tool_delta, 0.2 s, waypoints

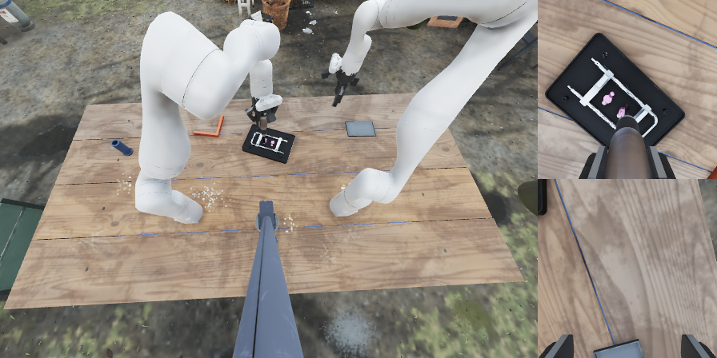R 309 631 651, -1 100 0, 26 0 97, 85. L -24 607 502, 0 100 0, -91 0 -41, 34. Camera 800, 0 93 36, 100 0 0

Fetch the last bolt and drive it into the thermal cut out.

R500500500 L500499505500500500466
